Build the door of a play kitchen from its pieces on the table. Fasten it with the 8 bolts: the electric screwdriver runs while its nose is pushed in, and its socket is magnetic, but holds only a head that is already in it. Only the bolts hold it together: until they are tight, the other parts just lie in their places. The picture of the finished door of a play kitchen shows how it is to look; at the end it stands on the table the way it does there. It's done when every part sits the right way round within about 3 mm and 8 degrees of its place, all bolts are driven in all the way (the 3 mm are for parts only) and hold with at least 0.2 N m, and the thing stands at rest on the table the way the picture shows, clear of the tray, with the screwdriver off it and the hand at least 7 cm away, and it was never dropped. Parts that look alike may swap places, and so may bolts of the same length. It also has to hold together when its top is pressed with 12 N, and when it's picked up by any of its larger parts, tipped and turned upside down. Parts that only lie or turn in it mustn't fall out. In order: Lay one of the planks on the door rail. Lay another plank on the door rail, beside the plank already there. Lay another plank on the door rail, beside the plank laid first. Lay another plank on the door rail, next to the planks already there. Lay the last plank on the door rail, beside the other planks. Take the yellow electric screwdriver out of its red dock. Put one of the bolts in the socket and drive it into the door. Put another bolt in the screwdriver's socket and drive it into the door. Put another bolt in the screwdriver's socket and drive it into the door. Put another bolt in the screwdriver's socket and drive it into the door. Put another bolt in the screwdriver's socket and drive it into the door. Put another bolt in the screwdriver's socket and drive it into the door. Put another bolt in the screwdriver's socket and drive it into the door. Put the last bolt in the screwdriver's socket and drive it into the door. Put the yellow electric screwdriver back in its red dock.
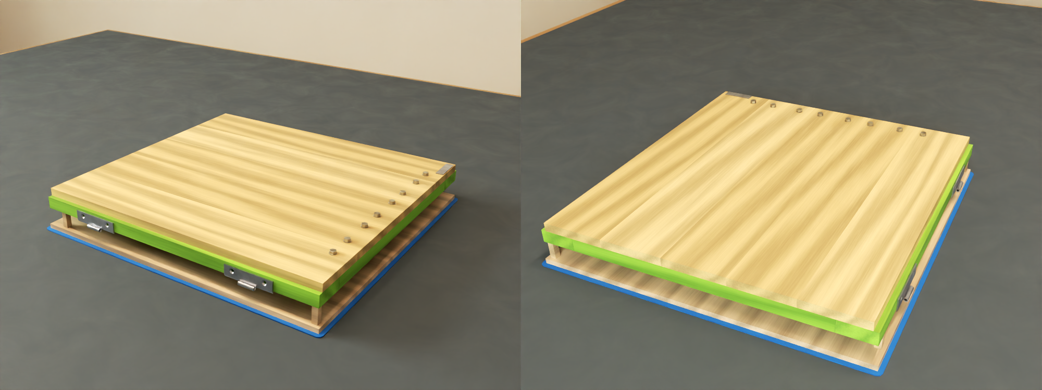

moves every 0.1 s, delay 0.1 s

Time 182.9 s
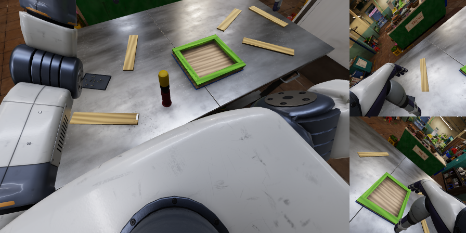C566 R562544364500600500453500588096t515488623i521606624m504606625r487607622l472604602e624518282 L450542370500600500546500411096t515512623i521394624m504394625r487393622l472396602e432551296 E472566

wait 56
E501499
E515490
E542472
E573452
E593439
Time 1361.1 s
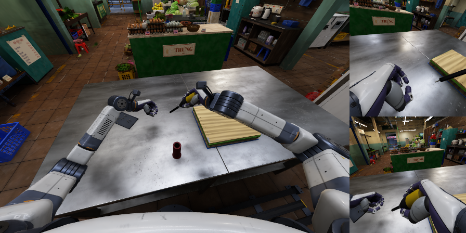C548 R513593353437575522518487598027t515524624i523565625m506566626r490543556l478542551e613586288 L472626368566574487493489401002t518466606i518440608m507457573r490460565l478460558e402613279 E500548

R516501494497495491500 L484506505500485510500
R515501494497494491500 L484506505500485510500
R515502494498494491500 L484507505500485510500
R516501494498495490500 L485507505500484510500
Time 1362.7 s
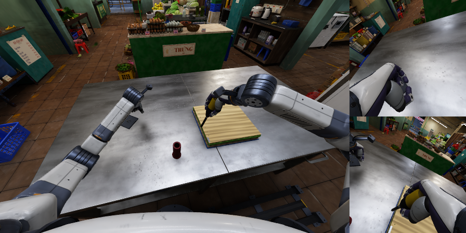C548 R540596342482598502482495598027t515524624i523565625m507566626r490543556l478542551e626568279 L443632379514599508577495436003t518466606i518440608m507457574r490460566l479461560e412609292 E500548

R514501493499495491500 L485501507493485508500
R514504494499495491500 L485503507493485508500
R510508496500496493500 L488511506495487507500e512490512
R505512497500498496500 L492519504497491505500
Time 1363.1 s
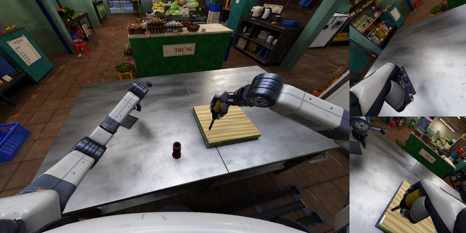C548 R546598340494600501475498597027t515524624i523565625m507567626r490543556l478542551e628567277 L436635382502600501589498454003t518466606i518440608m507457574r490460566l479461560e418605298 E500548

R501513498 L494524502
R501512500 L497525500499499501500
R501507500 L499516499
L500506500
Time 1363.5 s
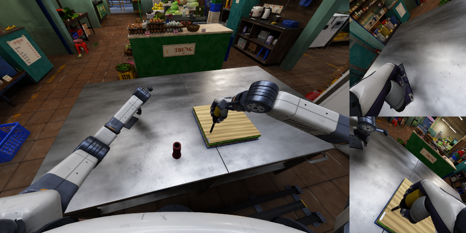C548 R547603340495600500474499597027t515524624i523565625m507567626r490543556l478542551e628569276 L435644382500600499590500457003t518466606i518440608m507457574r490460566l479461560e420606297 E500548

L500500500501500500500
hold
R499499500 L499500499
Rm499487495
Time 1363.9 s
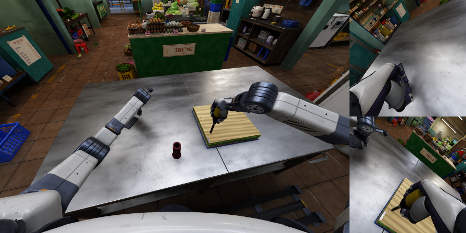C548 R547603339495600500474498597027t515524624i523565625m507567626r490543556l478542551e628569276 L435644382500600500590500457003t518466606i518440608m507457574r490460566l479461560e420607297 E500548

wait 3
L500500500
hold
hold
Rt503529490
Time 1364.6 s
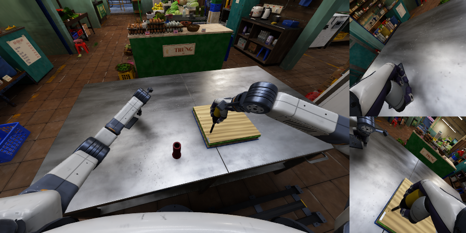C548 R547603340495600500474498597027t515524624i523565625m506566626r490543556l478542551e628569276 L435644382500600500590500457003t518466606i518440608m507457574r490460566l479461560e420607297 E500548

Ri499488496
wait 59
Rm500487494
R499499499
R498500497
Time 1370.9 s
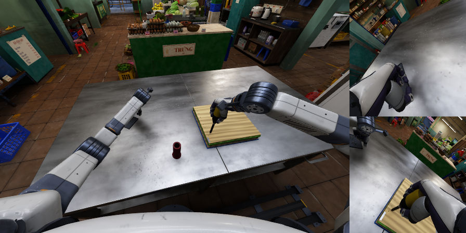C548 R547603339495600500474498597027t516524624i524565625m506566625r490543556l478542551e628569276 L435644382500600500590500457003t518466606i518440608m507457574r490460566l479461560e420607297 E500548

R497500496
R497500497500500501500
R498501498
R499502499
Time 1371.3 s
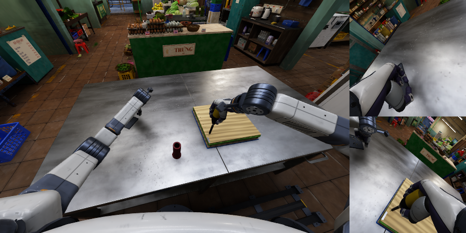C548 R546604338494600500474498597027t516524624i524565625m506566625r490543556l478542551e628569276 L435644382500600500590500457003t518466606i518440608m507457574r490460566l479461560e420607297 E500548

R500503499
R500503499
R500503499
R500502500
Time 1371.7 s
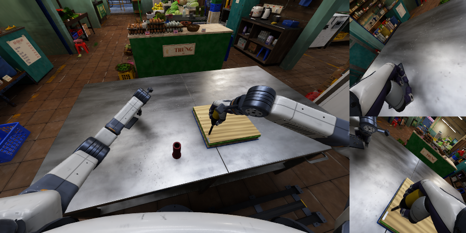C548 R546605338494600500474498597027t516524624i524565625m506566625r490543556l478542551e628570275 L435644382500600500590500457003t518466606i518440608m507457574r490460566l479461560e420607297 E500548

R500499500
hold
hold
hold
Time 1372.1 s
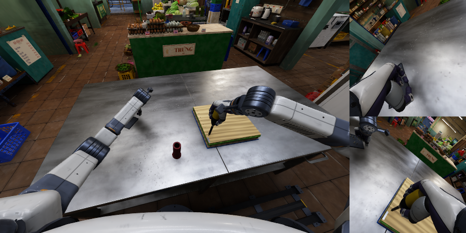C548 R546606338494600500474498597027t516524624i524565625m506566625r490543556l478542551e628570275 L435644382500600500590500457003t518466606i518440608m507457574r490460566l479461560e420607297 E500548

hold
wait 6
R500499501501500500500
R501499503
R502500501m500487495
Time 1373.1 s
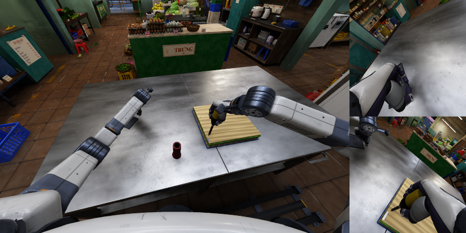C548 R546605338494600501474498597027t516524624i524565625m506566625r490543556l478542551e628570276 L435644382500600500590500457003t518466606i518440608m507457574r490460566l479461560e420607297 E500548

R502500495
hold
R499500502
hold
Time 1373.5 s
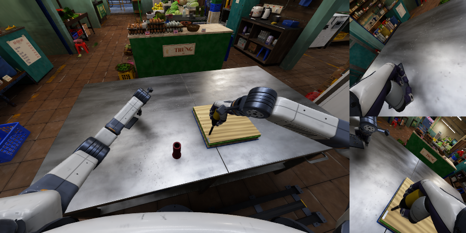C548 R546606338494600501474497597027t516524624i524565625m507566625r490543556l478542551e628570275 L435644382500600500590500457003t518466606i518440608m507457574r490460566l479461560e420607297 E500548

R500499498
R500499496m499487495
R499500502
R498500503
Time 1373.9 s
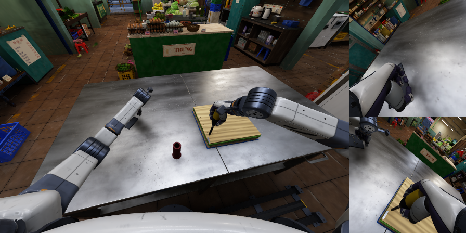C548 R546606337494600501474498597027t516524624i524565625m507566625r490543556l478542551e628570274 L435644382500600500590500457003t518466606i518440608m507457574r490460566l479461560e420607297 E500548

R500500497
R500500496
R499500502
hold
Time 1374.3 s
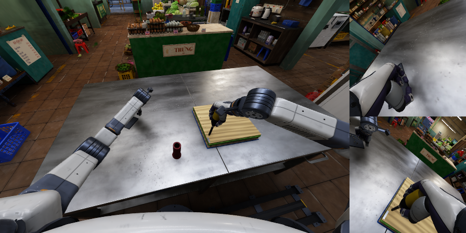C548 R546606338494600501474497597027t516524624i524565625m506566625r490543556l478542551e628570275 L435644382500600500590500457003t518466606i518440608m507457574r490460566l479461560e420607297 E500548

R500500498
R500501496
R499500502
R498500503
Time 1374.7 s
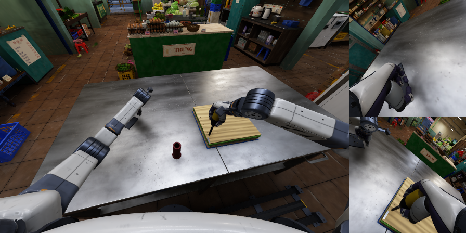C548 R546607338495600501474498597027t516524624i524565625m506566625r490543556l478542551e628571275 L435644382500600500590500457003t518466606i518440608m507457574r490460566l479461560e420607297 E500548

R500500497
R500500495
R499500502
R498500504
